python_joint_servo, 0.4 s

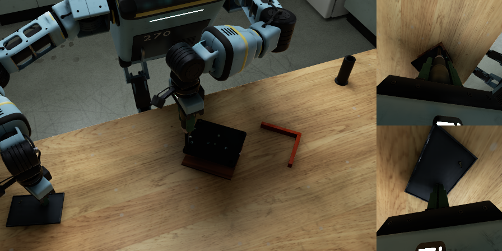R joints 85 75 -63 91 -99 83 76, 475 -517 16, 0 -1 -100, -87 -49 1, 2. L joints 127 -4 -82 73 -86 99 -7, 495 -89 206, 0 0 -100, -100 -8 0, 35. Torso joints 353. Camera 1156 -321 1022, -61 22 -77, 35 94 -1
right.servo_j([1.483, 1.300, -1.091, 1.589, -1.729, 1.448, 1.324])
right.gripper.move(0.002)
left.servo_j([2.217, -0.065, -1.431, 1.279, -1.506, 1.730, -0.129])
left.gripper.move(0.035)
torso.move(0.353)

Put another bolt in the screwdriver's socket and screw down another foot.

right.servo_j([1.481, 1.298, -1.093, 1.585, -1.730, 1.446, 1.322])
right.gripper.move(0.000)
left.servo_j([2.194, -0.067, -1.422, 1.278, -1.525, 1.736, -0.130])
left.gripper.move(0.000)
torso.move(0.354)
